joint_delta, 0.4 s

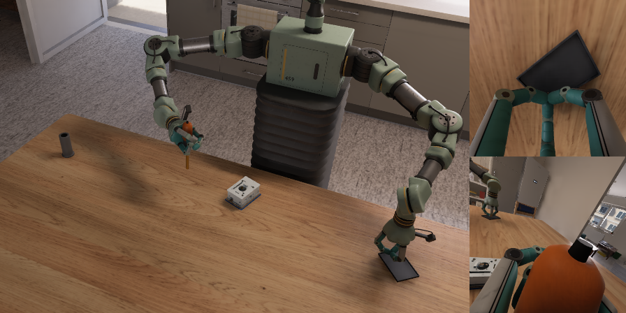R joints 71 72 -105 108 43 38 105, 516 -234 219, 62 79 3, 78 -61 -14, 0, tips 0 0 136, -16 -16 79, 1 -1 85. L joints 80 56 -102 74 -113 80 27, 522 450 21, 0 0 -100, 85 52 0, 1, tips 0 9 131, 7 -4 131, -7 -4 131. Torso joints 346. Base. Camera 1637 313 1158, -74 -27 -61, -37 93 4

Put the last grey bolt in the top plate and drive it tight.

R504501498501497496506502t500500500i535519442m485515435 L563513494587472566541499t500498499i495502497m505503497 B500500500
